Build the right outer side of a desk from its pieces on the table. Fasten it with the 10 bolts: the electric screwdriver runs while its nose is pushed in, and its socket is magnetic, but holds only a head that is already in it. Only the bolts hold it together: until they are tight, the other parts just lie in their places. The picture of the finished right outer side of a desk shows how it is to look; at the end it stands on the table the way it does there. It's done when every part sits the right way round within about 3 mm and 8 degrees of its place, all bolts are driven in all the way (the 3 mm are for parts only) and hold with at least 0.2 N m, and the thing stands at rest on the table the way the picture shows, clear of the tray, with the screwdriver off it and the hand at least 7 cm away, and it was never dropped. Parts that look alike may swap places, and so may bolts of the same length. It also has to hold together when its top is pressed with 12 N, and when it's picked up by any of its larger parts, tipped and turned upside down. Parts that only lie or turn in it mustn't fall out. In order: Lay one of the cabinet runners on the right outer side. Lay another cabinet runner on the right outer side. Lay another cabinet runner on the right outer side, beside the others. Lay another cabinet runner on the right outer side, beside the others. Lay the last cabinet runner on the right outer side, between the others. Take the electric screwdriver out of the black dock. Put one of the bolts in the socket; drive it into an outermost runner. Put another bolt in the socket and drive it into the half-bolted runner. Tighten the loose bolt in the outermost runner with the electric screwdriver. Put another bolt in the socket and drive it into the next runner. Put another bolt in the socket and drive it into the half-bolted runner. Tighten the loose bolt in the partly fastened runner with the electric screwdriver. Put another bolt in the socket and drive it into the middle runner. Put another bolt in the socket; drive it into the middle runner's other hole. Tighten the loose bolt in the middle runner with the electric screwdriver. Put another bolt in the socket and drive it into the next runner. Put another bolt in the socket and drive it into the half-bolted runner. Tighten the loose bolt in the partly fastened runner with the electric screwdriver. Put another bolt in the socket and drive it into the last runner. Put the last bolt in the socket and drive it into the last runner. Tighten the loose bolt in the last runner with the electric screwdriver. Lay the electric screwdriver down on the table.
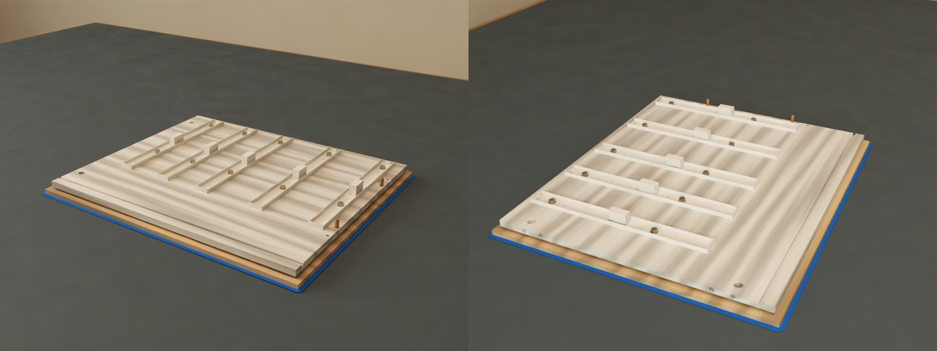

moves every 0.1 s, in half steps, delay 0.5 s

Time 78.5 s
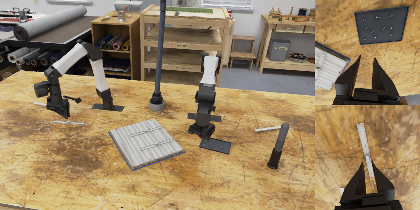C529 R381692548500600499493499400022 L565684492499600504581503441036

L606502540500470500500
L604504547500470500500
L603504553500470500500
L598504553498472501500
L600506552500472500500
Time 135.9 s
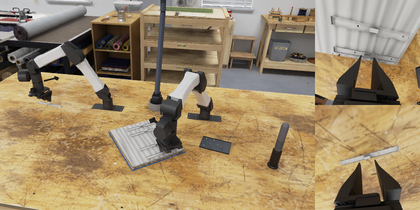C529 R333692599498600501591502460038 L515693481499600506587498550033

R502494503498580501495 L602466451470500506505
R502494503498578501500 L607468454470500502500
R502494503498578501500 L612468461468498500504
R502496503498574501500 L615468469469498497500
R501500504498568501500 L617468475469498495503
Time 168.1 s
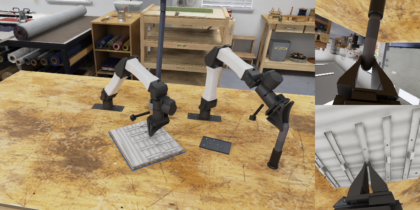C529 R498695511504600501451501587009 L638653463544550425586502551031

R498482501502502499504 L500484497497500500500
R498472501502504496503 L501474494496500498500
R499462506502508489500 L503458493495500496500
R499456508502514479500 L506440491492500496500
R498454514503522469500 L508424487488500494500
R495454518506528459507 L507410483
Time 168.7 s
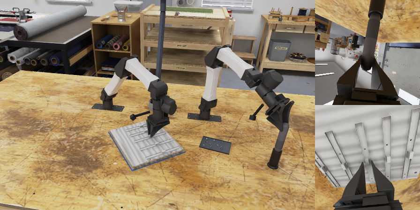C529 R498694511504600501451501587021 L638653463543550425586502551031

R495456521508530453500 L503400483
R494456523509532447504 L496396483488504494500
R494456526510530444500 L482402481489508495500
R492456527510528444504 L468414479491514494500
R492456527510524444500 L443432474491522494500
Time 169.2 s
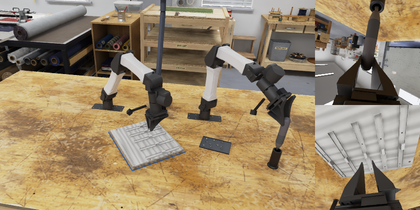C529 R498685513520598502461506592024 L637645464543550425586502551031

R492456527510520444504 L421448470492528496500
R491456528508514445500 L399466468492534496500
R489456530507510447504 L388478469492538496500
R486456529506506449500 L380484474493542497500
R486458529507504454500 L380488482493542497500
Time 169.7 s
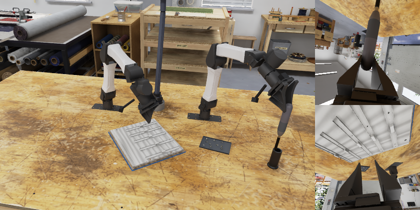C529 R496675519559581499488509599039 L632628462539550423589501545031

R488462528506500459500 L379490487493542497500
R490468524503498466503 L380494489491542497500
R493476517503496476500 L382492495491542497500
R496484512501498484500 L382488502492542499500
R499490508500498490500 L385486507490542500500
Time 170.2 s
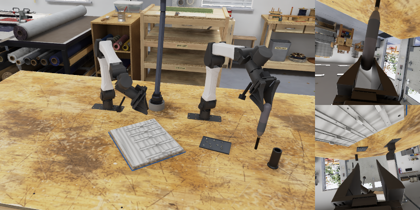C529 R494665525587549496501505600047 L607627458515552416598501518031

L388488515490542500500
L390492521490542500500
L392492527490542500500
L394492533490544502500
L396490536490542502500
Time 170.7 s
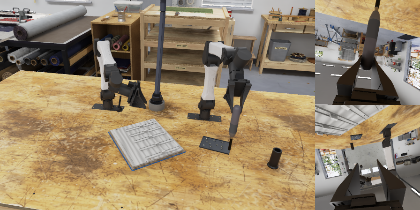C529 R492659529595530498501502600050 L579630460486554417599502485031

L401490540490542502500
L404492545491542504500
L407492552491542504500
L411492555489542505500
L415490560489542505500
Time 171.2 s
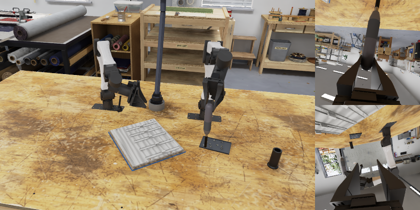C529 R492658530596528499501502600050 L554633468459554427588503453031

L420490563490544507500
L423490568491542509500
L429490569491542509500
L434492573491542509500
L438492575491542509500
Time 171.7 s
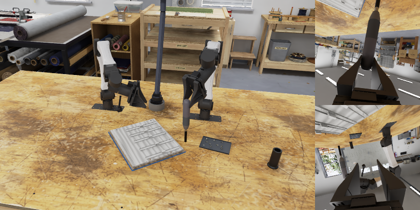C529 R492658530596528499501502600050 L534636482437554444568504427031

L442494577492542510500
L446494579492542510500
L453492579494542512500
L458492580494540512500
L466492570494536512500
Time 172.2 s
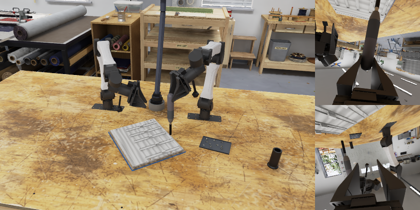C529 R492658530596528499501502600050 L518637500421552468541506409031

L471492557494530512500
L478488542492524510500
L483486529494518509500
L487486516494512509500
hold
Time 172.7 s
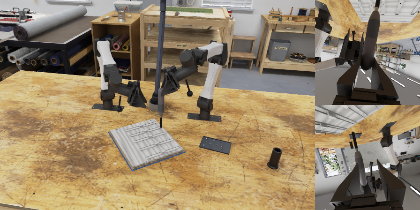C529 R492658530596528499501502600050 L509640520413549495510507401031

hold
hold
hold
hold
hold
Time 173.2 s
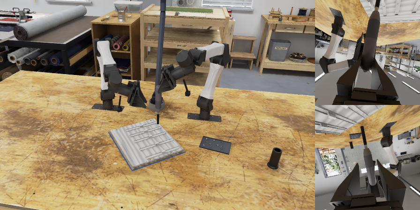C529 R492658530596528499501502600050 L507641529412547507497508400031

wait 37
R503500500
R513500501
R526500499
R548500496
R561498494
R564496494502502499500
R559498498
R548500498502500499500
R536500499
R523500498
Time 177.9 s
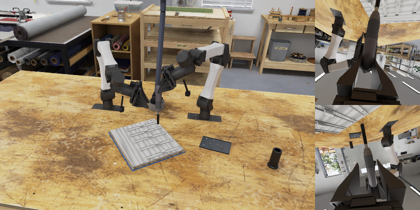C529 R496658530596528499500502600050 L507641529412547507497508400031

R513500498
R507500500
hold
hold
R502500499500500500460
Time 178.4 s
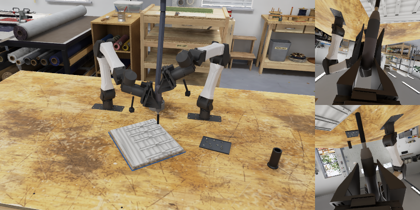C529 R509658529596527499501501600050 L507641529412547507497508400031

R502500499500500500460
R500498500500500500464
R500498497
hold
hold
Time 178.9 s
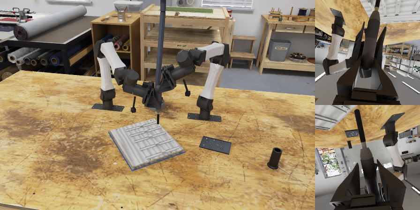C529 R511658529596528499501501600050 L507641529412547507497508400031

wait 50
L493488500496502505500
L498496501500502503517
L498500501500502500500
hold
hold
hold
L504498502
L511496502
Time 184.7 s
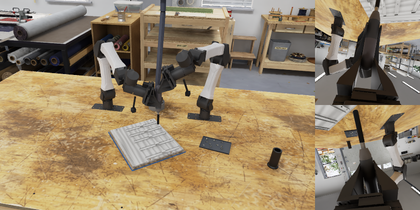C529 R511658529596528500500501600031 L507641529412547506497507400031

L521496502
L530498501
L545500498502498499500
L554506494503496498497
L563514485505490494507
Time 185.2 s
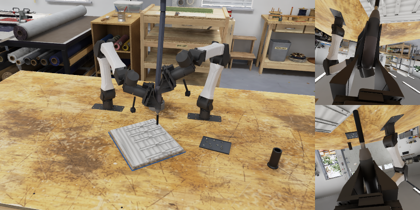C529 R510659529596529499501500600031 L507641529412548506497507400048

L565524474509482489504
L564538463516472481500
L561550455523464474494
L563560446528458466500
L566570441530454462495
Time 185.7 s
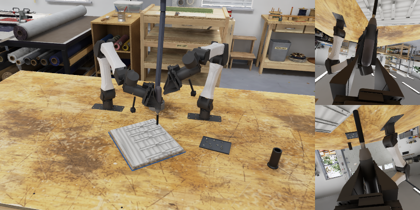C529 R510659529596529499501500600031 L515641528413548506498508400047

L575574440532452458500
L579574442532450458494
L584572449532450458500
L586572455532452458495
L590572461532454458500
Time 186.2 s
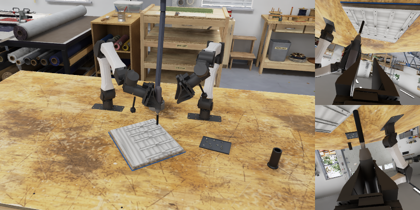C529 R510659529596529499501500600031 L530650519422563494523520405035

L595572465531454457495
L594570471527456459500
L593568476526456460497
L585562482524462464500
L572552488520470469500
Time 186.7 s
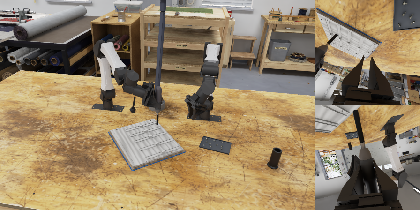C529 R510659529596529499501500600031 L548667506452587487565526429019

L556540493516478477500
L539528497510484483500
L522518497506490491500
L510508498502496496503
hold
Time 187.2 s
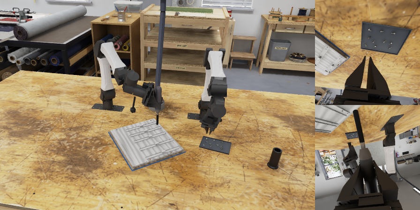C529 R510659529596529499501499600031 L569683499486599497592512462011

L502502499499500498496
hold
hold
hold
hold
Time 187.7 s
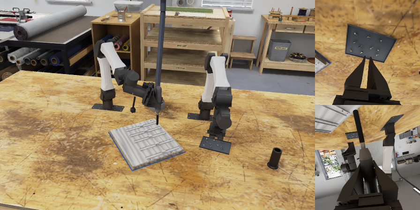C529 R510659529596529499501499600031 L578689499498600505596503473014

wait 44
L502500499500498500500
L500500500500492500500
L498502504499486498500
L497504509499476498500
L494504516500464497500
L491506519500452497500
L489508522500444497500
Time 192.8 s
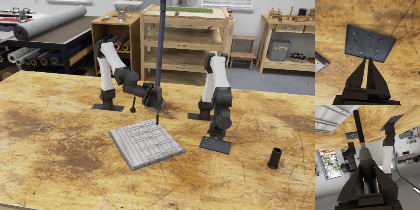C529 R510659529596529499501499600031 L578690499498600505596503474010

L490508524500438497500
L488508525500434497500
L487508526500434497500
L487508526500434497500
L487510524500438497500
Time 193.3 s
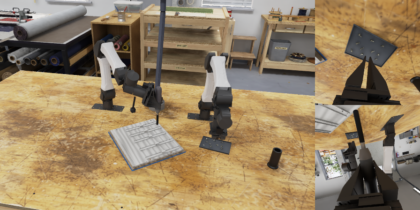C529 R510659529596529499501499600031 L577691501499600505600502496010

L489512522500444497500
L493514517502456499500
L495512513502466499500
L497510509502478499500
L497508507500488500500
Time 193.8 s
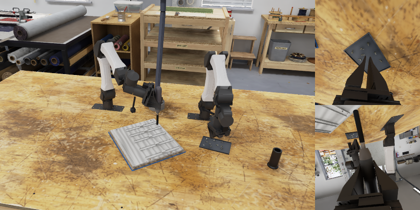C529 R510659529596529499501499600031 L574692507498600504589500546010

L500506503500494500500
L500502500
hold
hold
hold
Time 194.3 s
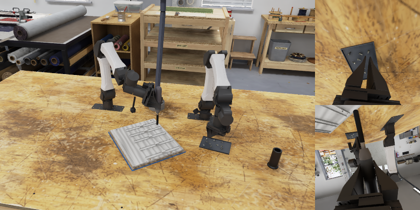C529 R510659529596529499501499600031 L572695511498600505569498573010

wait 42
L500504500
L500510500
L500518500
L500522500
L500520500
L500514500500500500500
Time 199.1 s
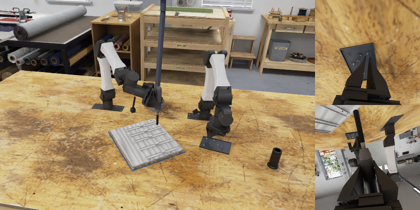C529 R510659529596529499501499600031 L572696511498600505567498574010

L500510500
hold
hold
hold
hold
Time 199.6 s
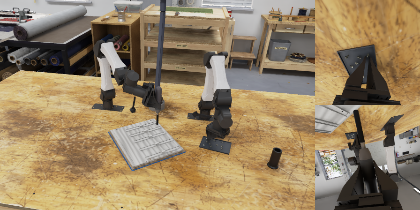C529 R510659529596529499501499600031 L572700511498600505567498574010

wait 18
L500502500500500500496
hold
hold
L502504499500500500497
hold
L500502500500500500504
hold
R500500500500500500500 L500500500
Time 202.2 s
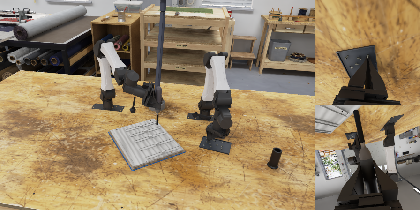C529 R510659529596529499501499600031 L572700511498600505567498574003

hold
hold
hold
hold
hold
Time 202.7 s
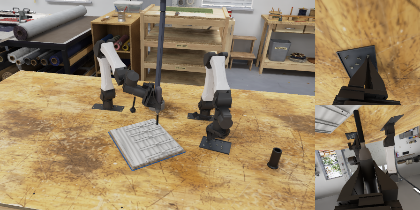C529 R510659529596529499501499600031 L572700511497600505567498574002

R507484495493498493500
R508480494491498491500
R509478496490496490500
hold
R508480497
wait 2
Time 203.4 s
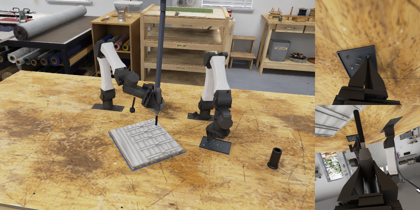C529 R509661530595531499502497600031 L572700511497600505567498574003

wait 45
R508478497
R509470496488496489500 L501496502
R511464495486494488500 L500490500
R511468495486494488500 L493480497500500503500
L484470491500500507500
R508478497 L469460487502502513500
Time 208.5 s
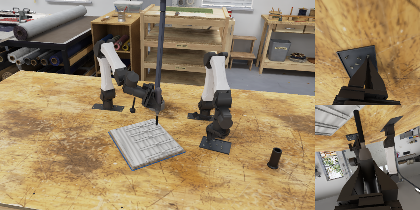C529 R510660529595530499502498600031 L572700511497600505567498574003

L453452482503504522500
L434448475503504529500
L418448470505504535500
L406454470509506540500
R505478497 L401458474510506542500
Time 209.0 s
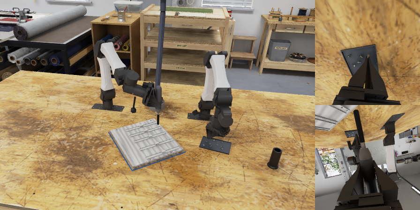C529 R510658529596527499501501600031 L570696511495600505567500574003

R496472498491498491500 L396464480513508542500
R484464499490500490500 L395468486513508540500
R469454497489502488500 L392472495517508539500
R453440496487504485500 L390474503519506538500
R435424494483506483500 L390476513521506537500
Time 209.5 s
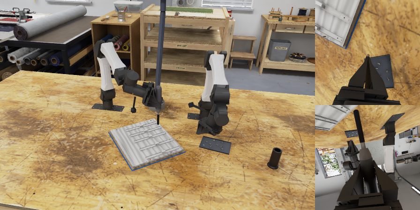C529 R510658529596527499501501600031 L553685504469595510568515571003

R422414493480506482500 L389478519522508536500
R422416496480506485500 L389482529526508533500
R428426499481506487500 L388486539527510532500
R444440500482504488500 L391490547528510529500
R458454500483502490500 L397494552527510528500
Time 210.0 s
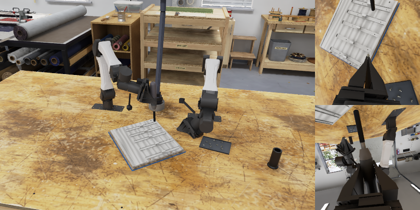C529 R503652528597522494505504600031 L528678503442578523566528570003

R476470497 L409496551526510523500
R489482498488500496500 L424494545524510520500
L442490536519508513500
L458486527514506510500
L474486516
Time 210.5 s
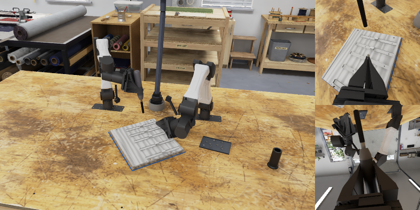C529 R486638528598513486513513598031 L503674511427554542564530571003

L489488508504502502500
L495494503503500500500
hold
L499498498
hold
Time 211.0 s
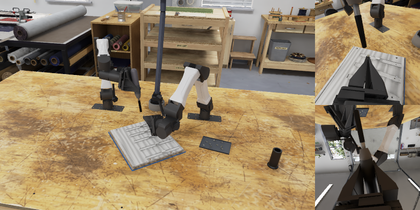C529 R484637528598511484514514598031 L488672520425537554565528571003

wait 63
L497490502497500500500
L492482503494500499500
L492482503
R503488498493498497500 L495486503
R503490498 L497490502500500500500
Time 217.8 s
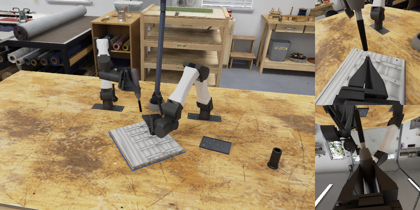C529 R484637528598511484514514598031 L487671521425536555565527571003

L497492500501500502500
R502492499494498499500 L496494498
R501494502496498498500 L496494498
L495494496
R502496503499496498500
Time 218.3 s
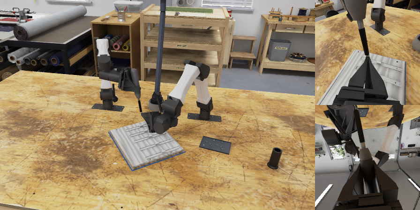C529 R484637528598511484514514598031 L486668521425538554565528571003

R502494503 L496496498
L496496498503498500500
L499496498511496495500
R503494505 L499494498521494488500
L500494503526494482500
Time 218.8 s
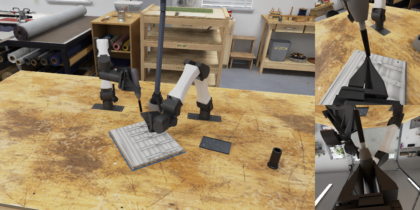C529 R484637528598511484514514598031 L485668521425538554565528571003

R502492503496498498500 L500494503528494481500
R501492502 L501494502530494479500
R502492499496500498500 L501492502528494481500
R500490497498512497500 L500494503521496488500
R501488494501528494500 L498494501511496495500
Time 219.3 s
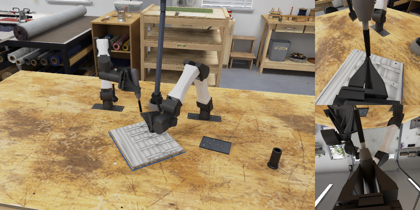C529 R484637528598511484514514598031 L485668521426538555565519574003

R501488492501540492500
R501484492500542490500
R500482493500542490500 L499494498
R500480493500542490500 L499494498502500503500
R500480493501542487500
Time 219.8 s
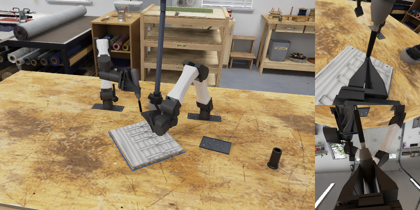C529 R484637528597511479519513597031 L486668522430539560563495577002

R500480493501542487500
R500478493501542487500
R500478493501542487500
R500478493502542486500
R500480493502542486500
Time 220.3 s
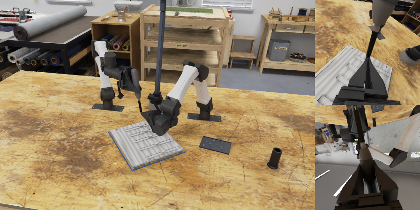C529 R483637526585509448552505585031 L486668521430539560563494578003

R499480496502542486500
R499482496502542486500
R499482496504542485500
R501484494505540487500
R503480498499514491500 L497492500
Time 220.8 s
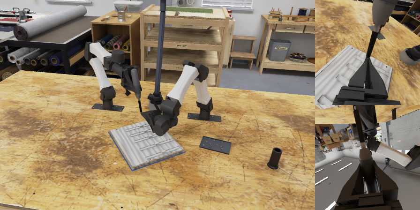C529 R482637525562509422578497562031 L486668521430539560563494578002

R506478498489484495500 L497490500
R510478500484464499500
R510478500486458500500
R508478501484456501500
R506476501484458501500
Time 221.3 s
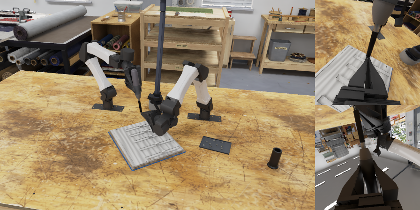C529 R481638524534513407594490533031 L486668522430539560563494578002

R504472499486476498500 L499496498501500502500
R505464497489496491500 L499500498500500500500
R504458495488504489500 L502506499499500498500
R504450495484502487500 L503512498497500495500
R505448494484500487500
